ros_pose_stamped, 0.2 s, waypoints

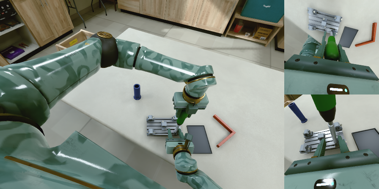R 419 40 61, 77 44 -47, 50 -86 0, 39. L 433 36 212, 0 0 -100, 50 -86 0, 36. Base. Camera 98 38 717, 53 31 -79, 50 -87 0
right_pose: {position: {x: 0.4188, y: 0.0399, z: 0.0608}, orientation: {x: -0.827, y: -0.224, z: -0.499, w: 0.132}}
right_gripper: {position: 0.0390}
left_pose: {position: {x: 0.4332, y: 0.0355, z: 0.2121}, orientation: {x: -0.966, y: -0.260, z: 0.002, w: 0.002}}
left_gripper: {position: 0.0358}
base: {forward: 0.0000, left: 0.0000, turn_left: 0.000}

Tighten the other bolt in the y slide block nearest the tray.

right_pose: {position: {x: 0.4191, y: 0.0396, z: 0.0596}, orientation: {x: -0.828, y: -0.223, z: -0.497, w: 0.133}}
left_pose: {position: {x: 0.4326, y: 0.0351, z: 0.2087}, orientation: {x: -0.966, y: -0.260, z: 0.002, w: 0.000}}
left_gripper: {position: 0.0260}
base: {forward: 0.0000, left: -0.0001, turn_left: 0.000}
